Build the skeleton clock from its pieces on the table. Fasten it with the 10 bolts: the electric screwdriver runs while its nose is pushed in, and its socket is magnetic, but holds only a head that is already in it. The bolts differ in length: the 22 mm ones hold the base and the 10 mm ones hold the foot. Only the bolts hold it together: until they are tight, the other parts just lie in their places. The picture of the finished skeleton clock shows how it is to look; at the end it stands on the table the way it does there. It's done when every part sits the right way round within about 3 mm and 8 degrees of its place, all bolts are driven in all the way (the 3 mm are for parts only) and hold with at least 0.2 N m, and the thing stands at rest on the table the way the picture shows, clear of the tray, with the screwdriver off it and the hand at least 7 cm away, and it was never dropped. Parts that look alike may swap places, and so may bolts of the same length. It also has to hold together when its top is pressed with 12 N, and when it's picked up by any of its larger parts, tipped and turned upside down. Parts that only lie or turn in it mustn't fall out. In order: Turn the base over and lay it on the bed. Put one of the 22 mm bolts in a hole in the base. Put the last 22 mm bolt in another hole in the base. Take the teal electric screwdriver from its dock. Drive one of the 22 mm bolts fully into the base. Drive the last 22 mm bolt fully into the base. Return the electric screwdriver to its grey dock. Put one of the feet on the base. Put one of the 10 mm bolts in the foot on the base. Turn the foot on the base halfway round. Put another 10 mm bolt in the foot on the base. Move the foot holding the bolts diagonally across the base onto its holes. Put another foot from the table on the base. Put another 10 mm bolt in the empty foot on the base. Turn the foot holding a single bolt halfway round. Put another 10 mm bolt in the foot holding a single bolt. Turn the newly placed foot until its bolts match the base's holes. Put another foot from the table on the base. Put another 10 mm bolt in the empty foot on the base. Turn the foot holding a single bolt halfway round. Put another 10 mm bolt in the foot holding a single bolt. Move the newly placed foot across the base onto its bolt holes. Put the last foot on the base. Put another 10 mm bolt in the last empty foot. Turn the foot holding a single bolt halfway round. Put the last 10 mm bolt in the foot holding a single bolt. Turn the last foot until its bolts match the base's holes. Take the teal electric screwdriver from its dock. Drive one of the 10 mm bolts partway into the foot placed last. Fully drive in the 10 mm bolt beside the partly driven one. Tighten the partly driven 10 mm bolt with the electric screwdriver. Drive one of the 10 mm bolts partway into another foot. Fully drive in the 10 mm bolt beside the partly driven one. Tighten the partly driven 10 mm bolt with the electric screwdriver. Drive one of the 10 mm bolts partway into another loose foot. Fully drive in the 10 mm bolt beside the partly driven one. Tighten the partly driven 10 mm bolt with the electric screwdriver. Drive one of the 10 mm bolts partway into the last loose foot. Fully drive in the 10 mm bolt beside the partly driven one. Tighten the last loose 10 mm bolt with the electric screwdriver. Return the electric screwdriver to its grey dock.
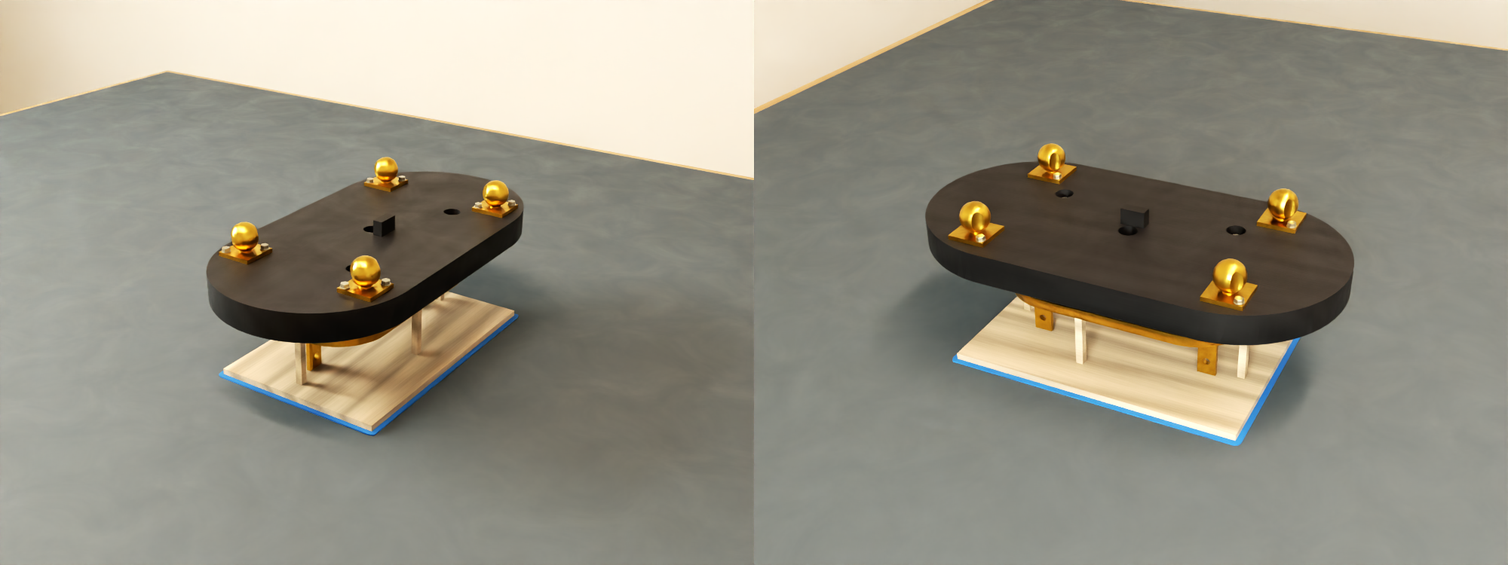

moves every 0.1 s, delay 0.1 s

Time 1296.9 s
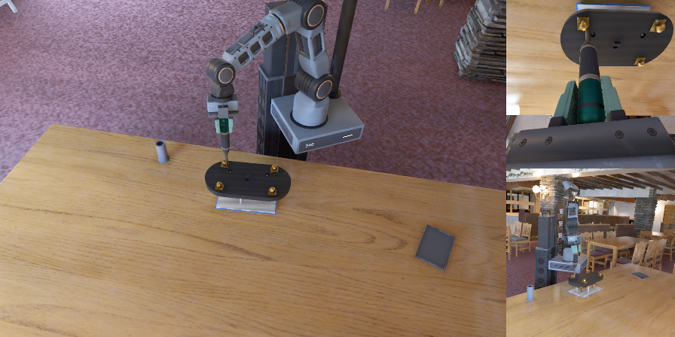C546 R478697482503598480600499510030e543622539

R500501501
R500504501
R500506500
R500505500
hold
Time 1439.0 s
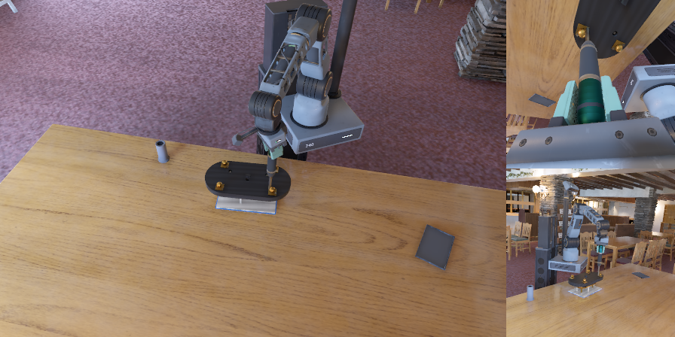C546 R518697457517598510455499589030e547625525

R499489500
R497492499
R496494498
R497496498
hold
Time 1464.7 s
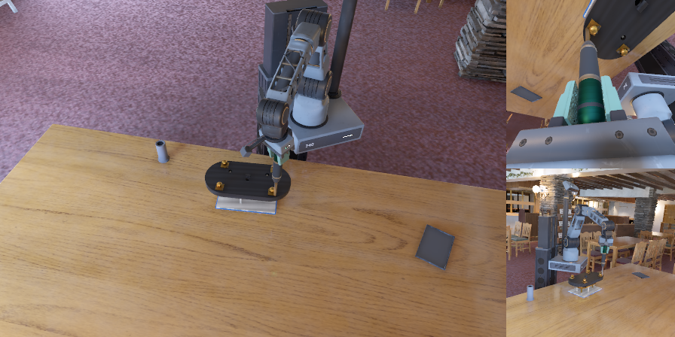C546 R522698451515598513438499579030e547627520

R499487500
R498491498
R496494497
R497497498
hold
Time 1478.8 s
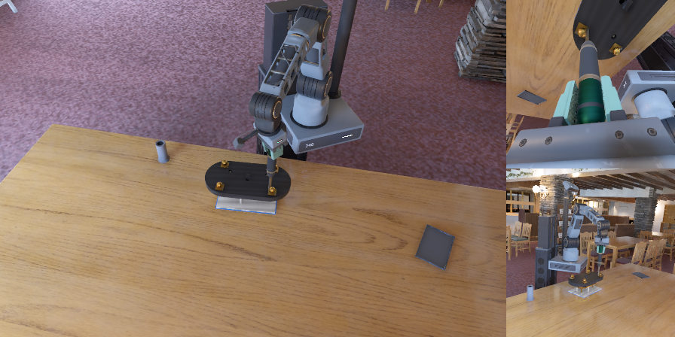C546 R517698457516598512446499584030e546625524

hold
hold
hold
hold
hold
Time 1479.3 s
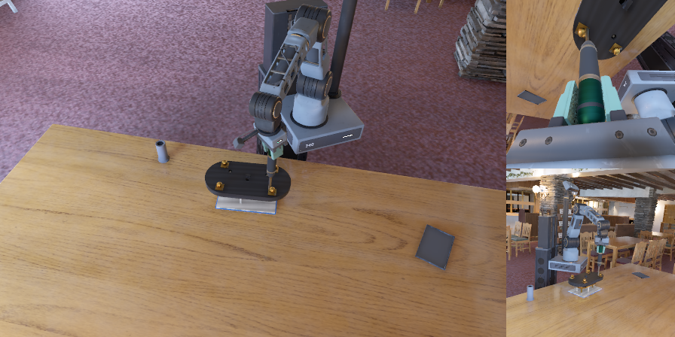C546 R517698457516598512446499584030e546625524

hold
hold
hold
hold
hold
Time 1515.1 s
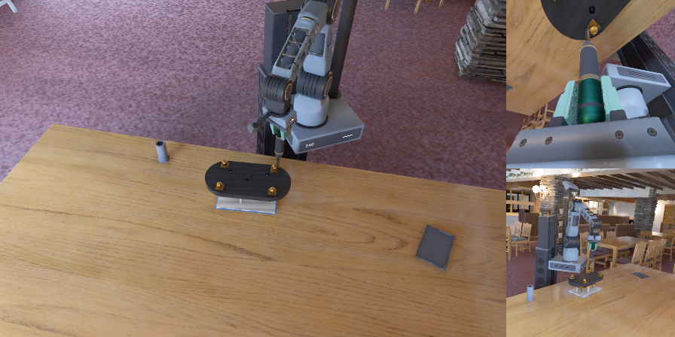C546 R525697478514598515430499571030e555619541

R500502500
R500504500
hold
hold
R500503500
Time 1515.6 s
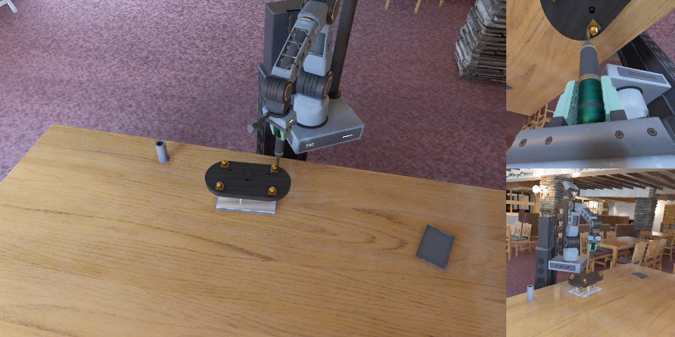C546 R525697478514598514430499571030e555619541

hold
hold
hold
hold
hold
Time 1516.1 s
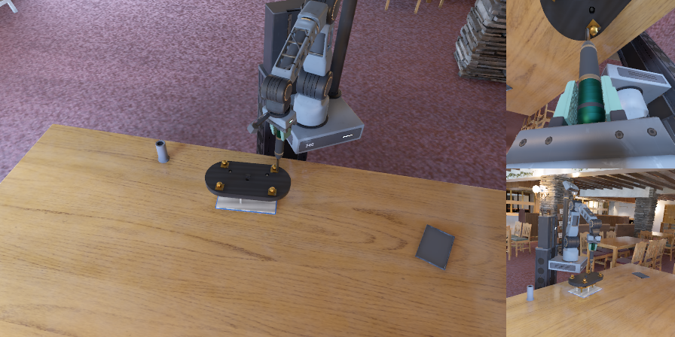C546 R525698478514598514430499571030e555619541

hold
hold
hold
hold
hold
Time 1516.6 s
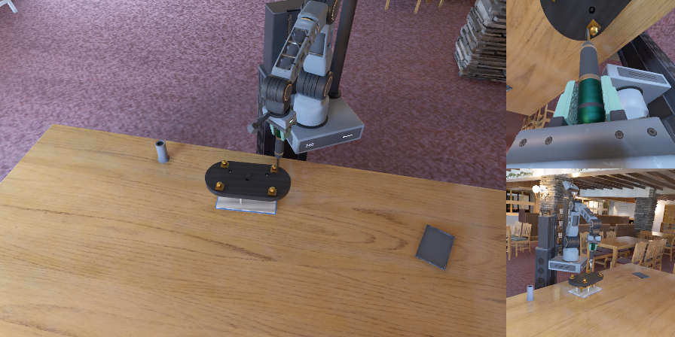C546 R525698478514598514430499571030e555620541

hold
hold
hold
hold
hold
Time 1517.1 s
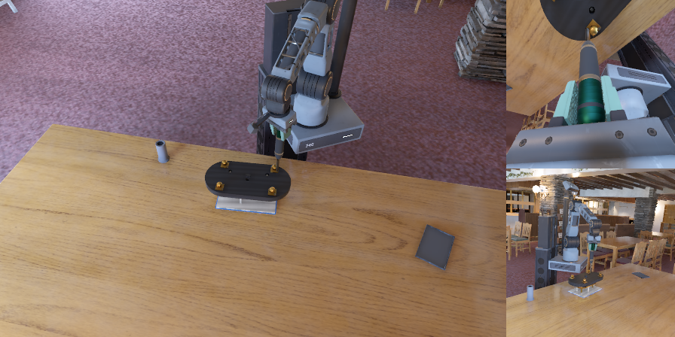C546 R525698478514598514430499571030e555620541

hold
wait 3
R501501500
R500497500
R500493500
R500488500
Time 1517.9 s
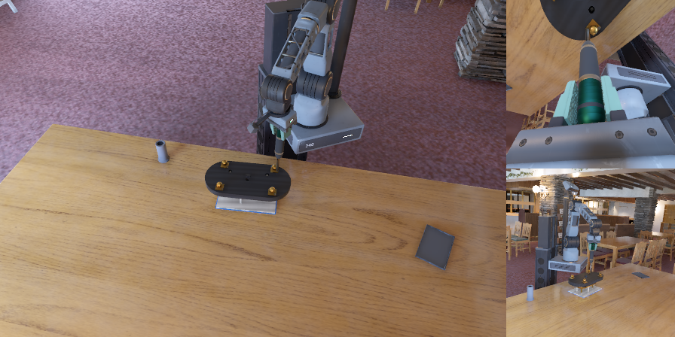C546 R525697478514598515430499571030e555619541

R500486500
R498489498
R496494496
hold
hold
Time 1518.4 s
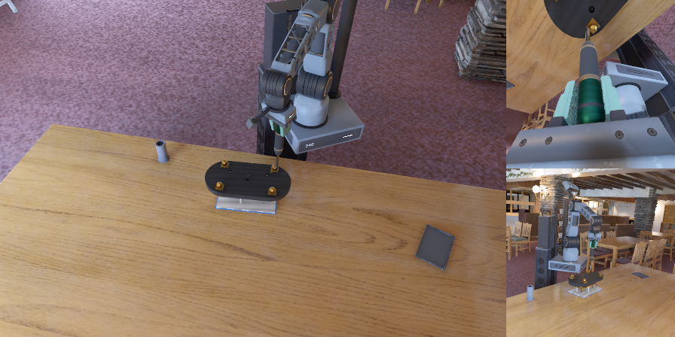C546 R524692477514598515430499571030e555619542

hold
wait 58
R500498500
R500496500
R499494501
R495495507500503500500
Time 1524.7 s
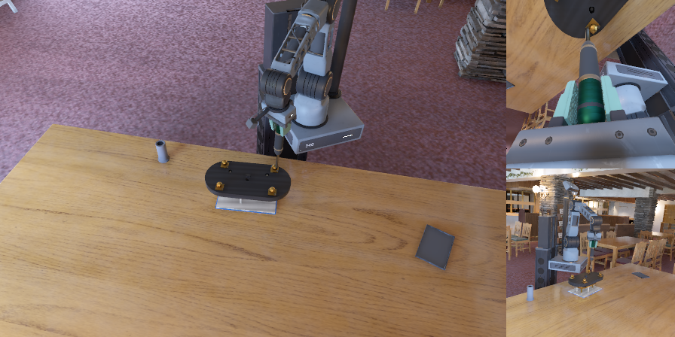C546 R524692477514598515430499571030e555619542

R488497515500507500500
R487501515500507500500
R493504508
R498504502
hold
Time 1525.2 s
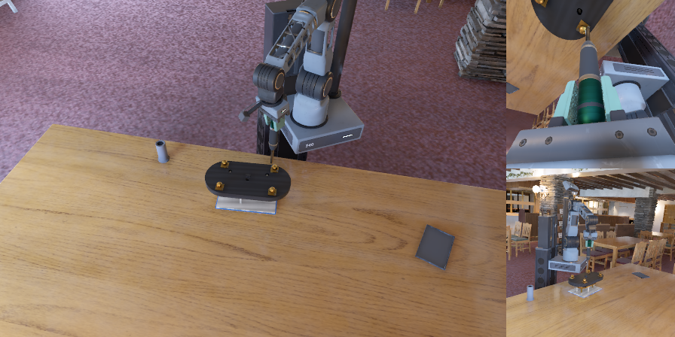C546 R520692483515598513436500577030e556619545

hold
hold
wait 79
R502501502
R503504503
R502507502
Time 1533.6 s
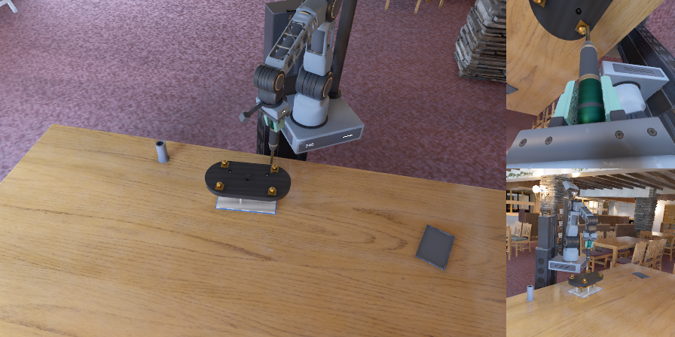C546 R520693483515598513436499577030e556619545

R501509500
R500506499
R500503500
hold
R500500500
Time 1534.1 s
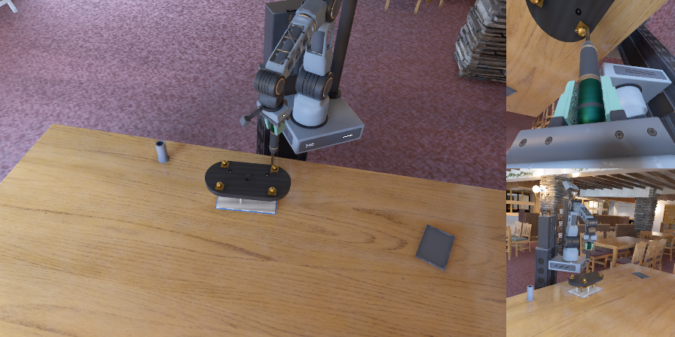C546 R520696483515598513436499577030e556619544

R501500500
hold
R500500501
hold
R500499500
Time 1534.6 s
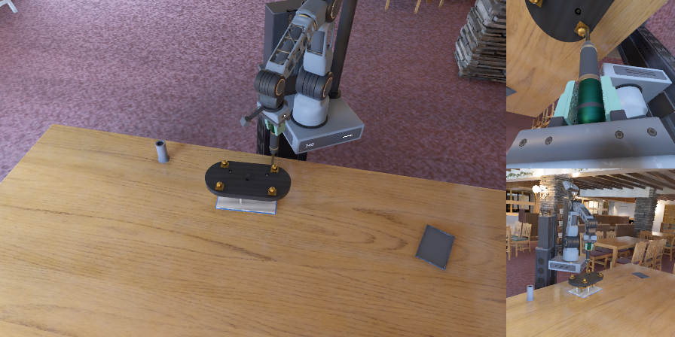C546 R521697484515598513436499577030e556619544

hold
hold
hold
hold
hold
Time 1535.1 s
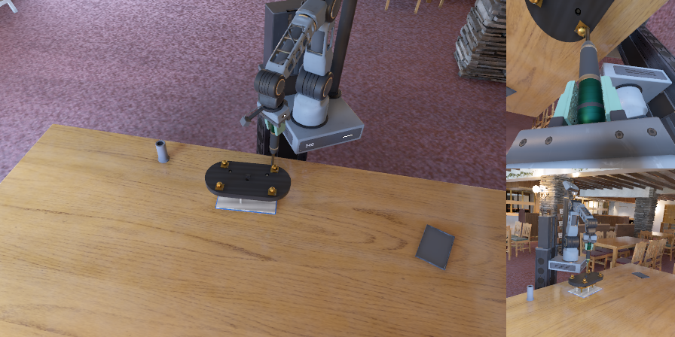C546 R521697484515598514436499577030e556619544

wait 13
R500500500
R500502500
R500504500
R500505500
hold
hold
hold
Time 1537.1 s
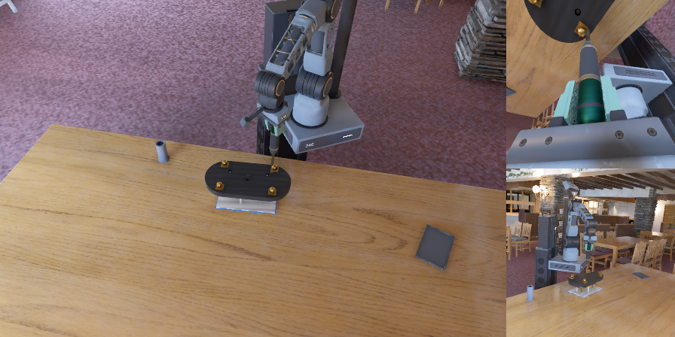C546 R521698484515598514436499577030e556619544

R500503500
hold
R501504500
hold
R500503500
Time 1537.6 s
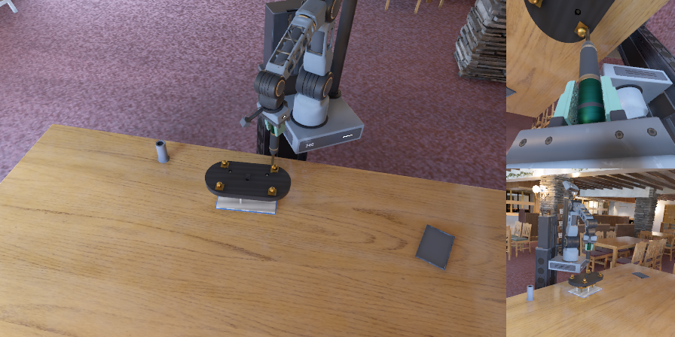C546 R521698484515598513436499577030e556619544

hold
hold
hold
R500504500
hold
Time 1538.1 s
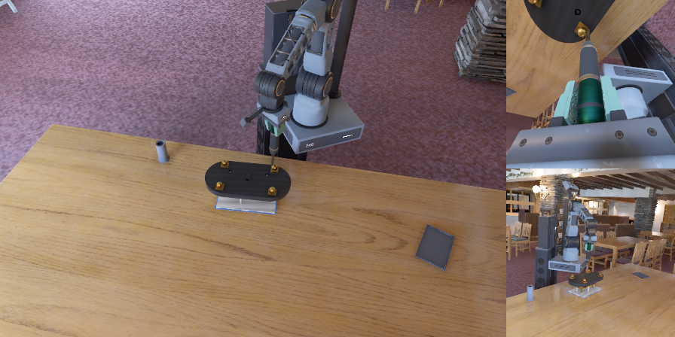C546 R521698484515598513436499577030e556619544

hold
hold
hold
hold
R500504500
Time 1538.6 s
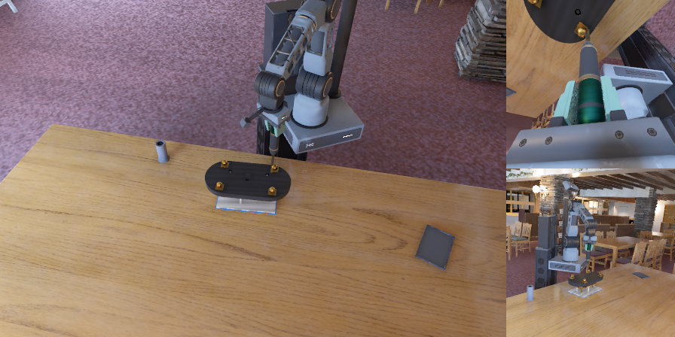C546 R521698484515598513436499577030e556619544

hold
hold
hold
hold
hold
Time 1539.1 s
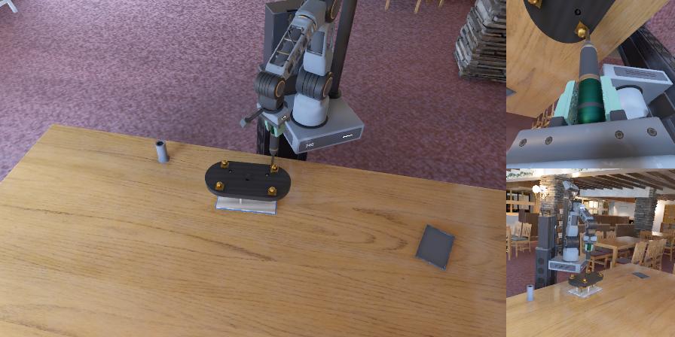C546 R521698484515598513436499577030e556619544

hold
R501504500
hold
hold
hold
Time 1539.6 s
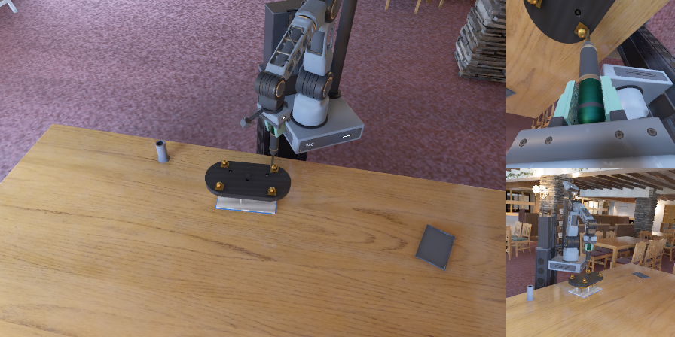C546 R521699484515598513436499577030e556619544

hold
R500504500
hold
hold
R500503500500501500500
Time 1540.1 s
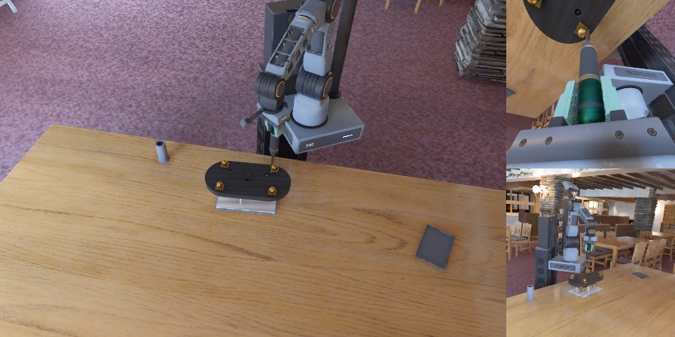C546 R521699484515598513436499577030e556619544

hold
R500504500
hold
hold
hold
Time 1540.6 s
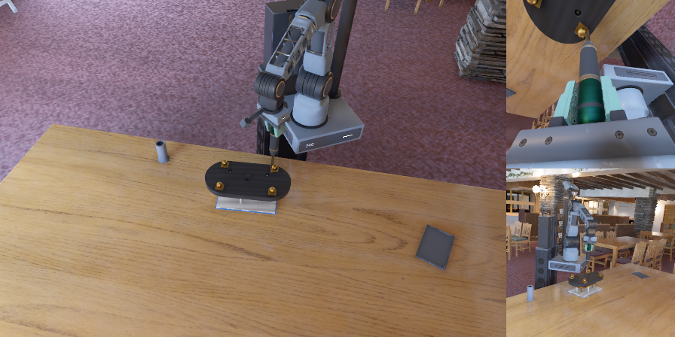C546 R521699484515598513436499576030e556619544

hold
hold
R500504500
hold
hold
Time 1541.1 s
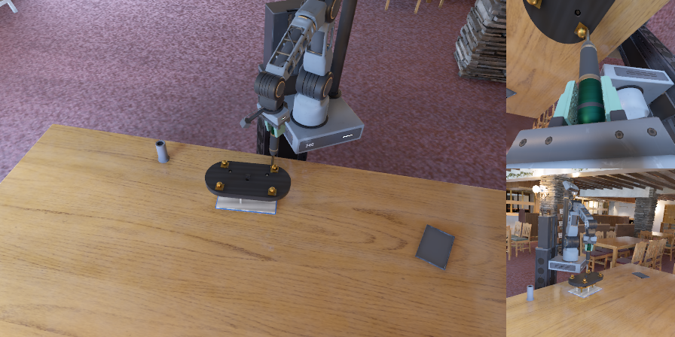C546 R521699484515598513436499577030e555619544

hold
hold
hold
hold
hold
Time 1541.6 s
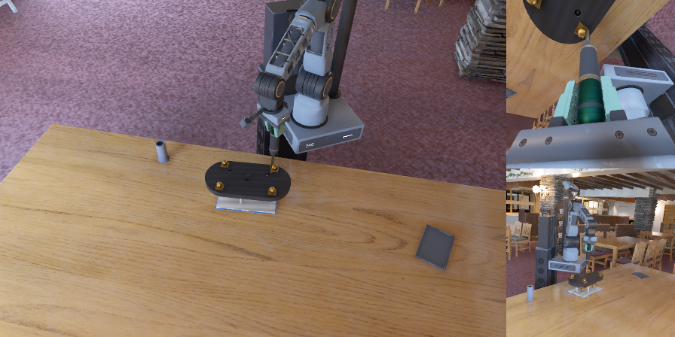C546 R521699484515598513436499577030e555619543

hold
hold
hold
hold
hold
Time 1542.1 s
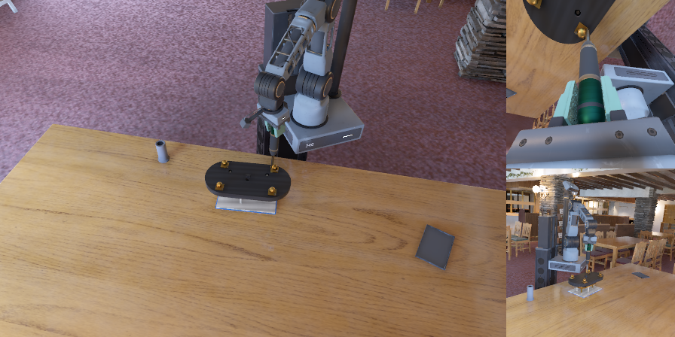C546 R521699484515598513436499577030e555619543

hold
hold
R500502500
R500499500
R501495500
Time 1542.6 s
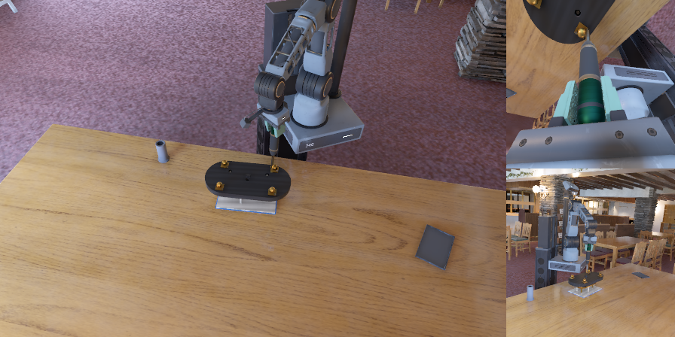C546 R521699484515598513436499577030e556619544

R501492500
R500488500
R499486500
R498490498
R497494497
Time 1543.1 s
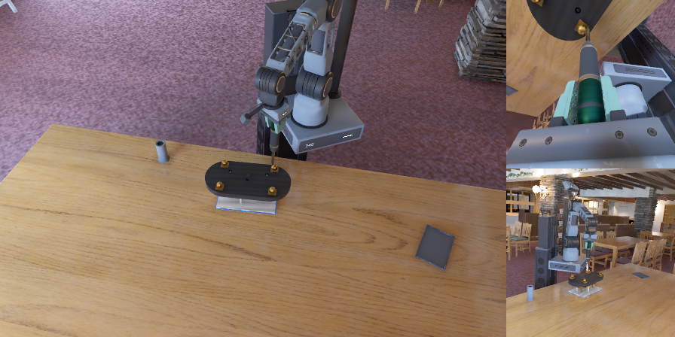C546 R521694484515598513436499577030e556619545

R497497497
hold
hold
hold
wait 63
R500497500
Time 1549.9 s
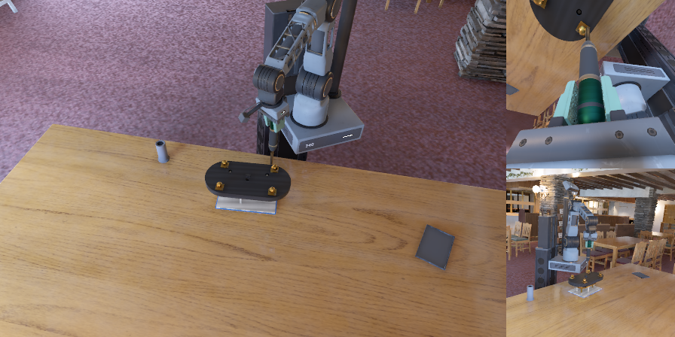C546 R520693483515598513436499577030e556619544

R500494500
R502494497500494500500
R506495493500486500500
R509497489500481500500
R510499487500478500500
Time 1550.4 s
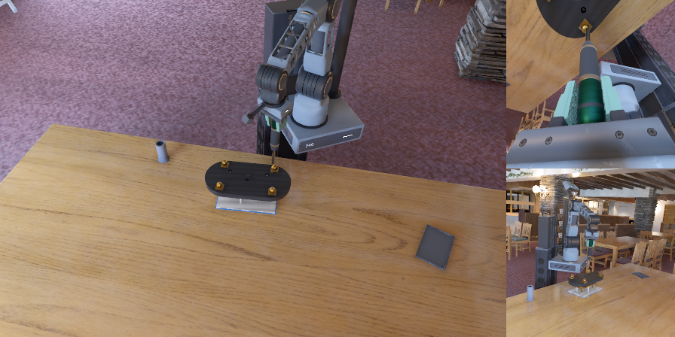C546 R521691480513598515426499567030e556619544

R508502490500483500500
R504505496500492500500
hold
R500501500
hold
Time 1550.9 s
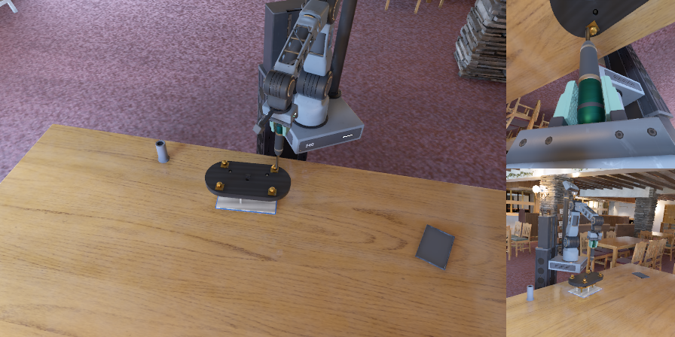C546 R524692477510598518414499551030e556619541

hold
hold
hold
R500499500500499500500
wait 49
R500499501
R502501503
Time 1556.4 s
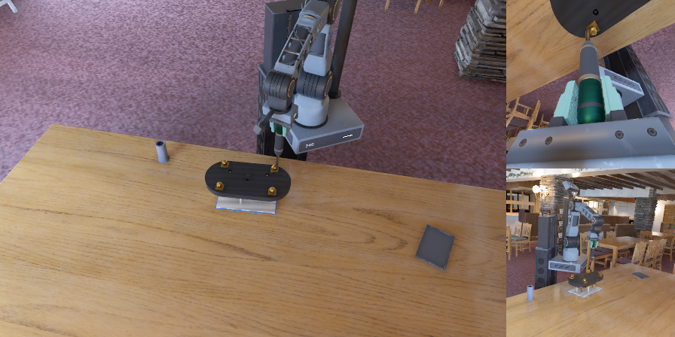C546 R524692477509598518414499551030e555619541

R503504504
R502508503
R500510501
R500507500
R500503500
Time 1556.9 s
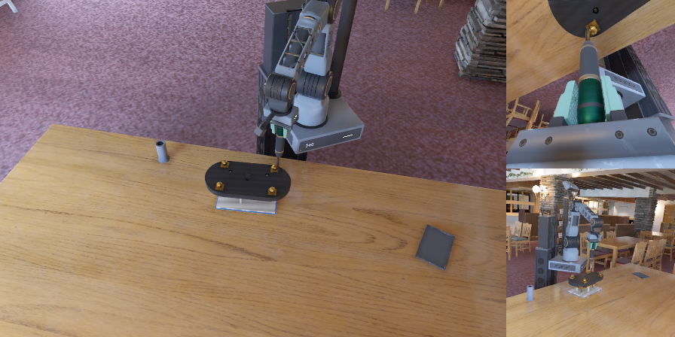C546 R525696478509598518414499551030e556619542

R500501500
R500501500
hold
hold
hold
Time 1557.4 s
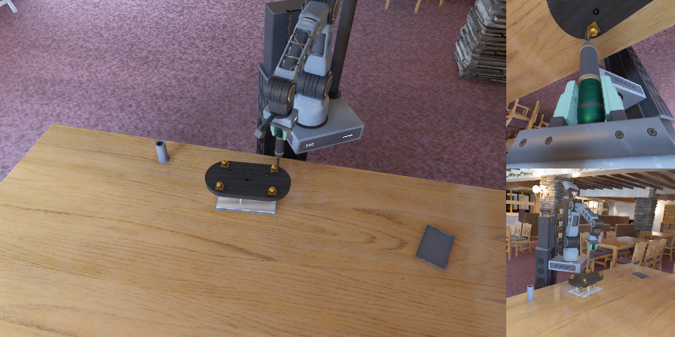C546 R525697478509598518414499551030e555620541

hold
hold
hold
hold
hold
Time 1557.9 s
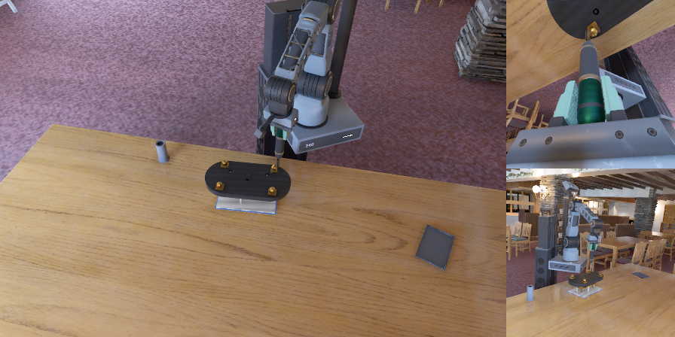C546 R525697478509598518414499551030e555620541

hold
hold
hold
hold
hold
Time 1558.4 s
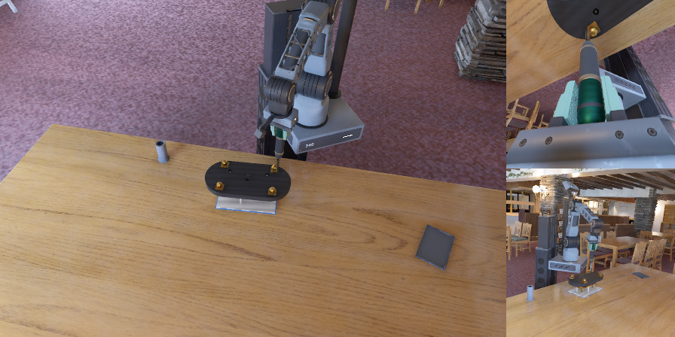C546 R525697478509598518414499551030e555620541

hold
hold
hold
hold
hold
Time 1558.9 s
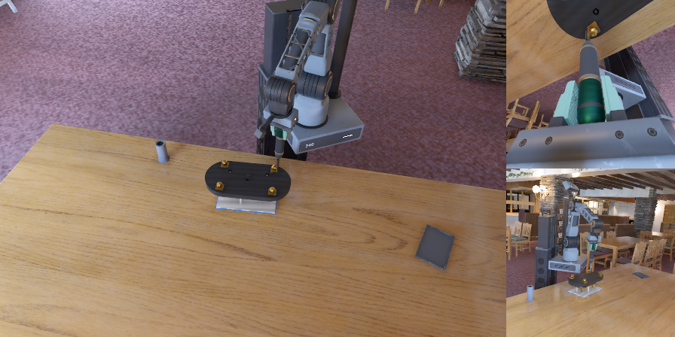C546 R525697478509598518414499551030e555620541

hold
hold
hold
R500500500
R500502500
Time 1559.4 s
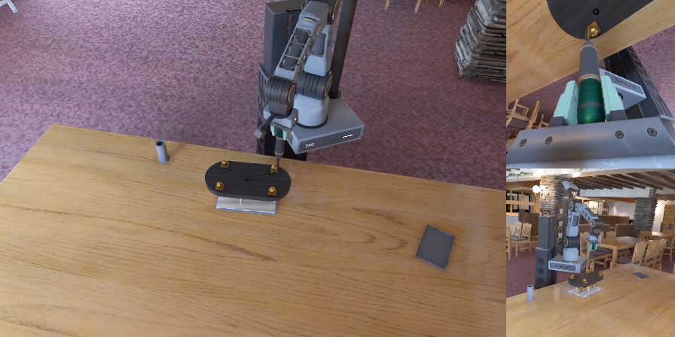C546 R525697478509598518414499551030e555620541

R500504500
R500504500
R500503500
R500503500
hold
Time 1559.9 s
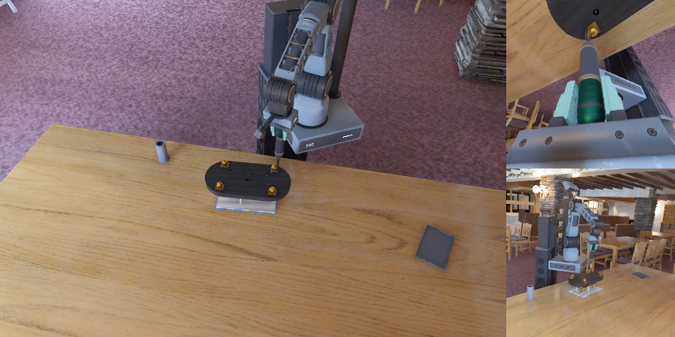C546 R525698478509598518414499551030e555620541

R500504500
hold
hold
hold
hold
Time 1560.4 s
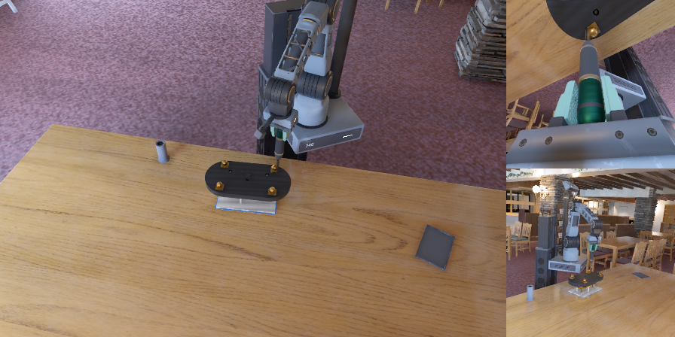C546 R525698478509598518414499551030e555620541

hold
R500504500
hold
hold
hold
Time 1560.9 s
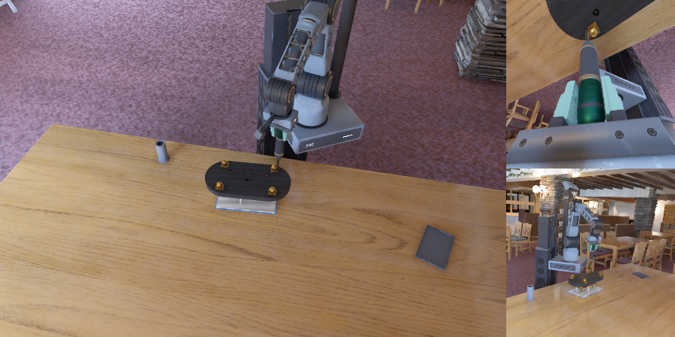C546 R525698478509598518414499551030e555620541

hold
hold
R500504500
hold
hold
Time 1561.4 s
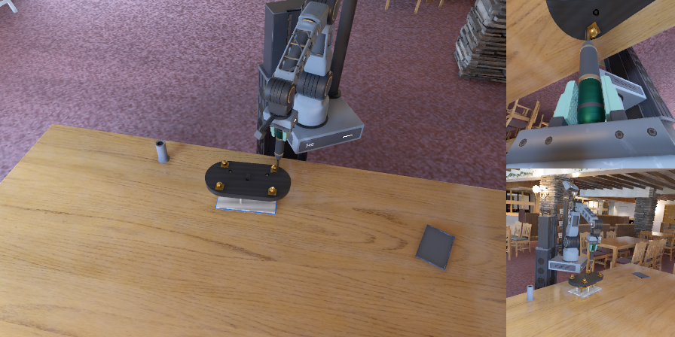C546 R525699478509598518414499551030e555620541

hold
hold
hold
R500504500
hold
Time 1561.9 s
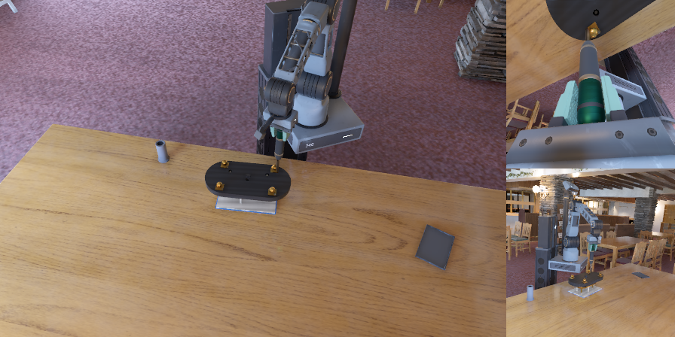C546 R525699478509598518414499551030e555620541

hold
hold
hold
hold
R500504500
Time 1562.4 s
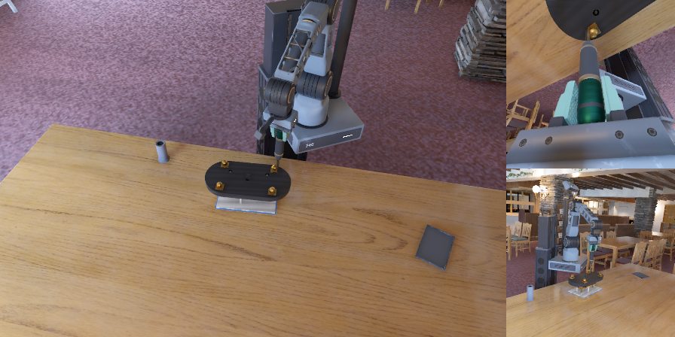C546 R525699478509598518414499551030e555620540

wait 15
R500502500
R500499500
R500495500
R500492501
R500488500
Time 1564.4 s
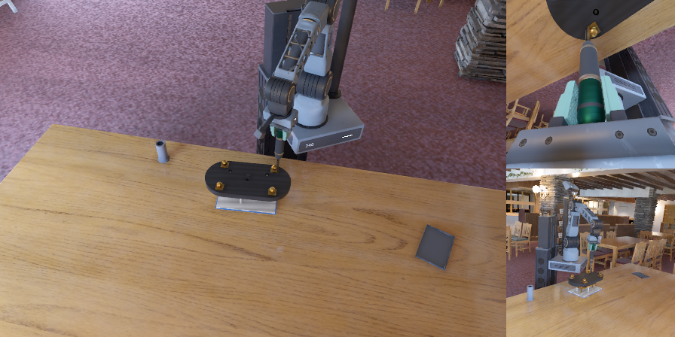C546 R525698478510598518414499551030e555620541

R500487499
R499490498
R498493496
R498496497
hold
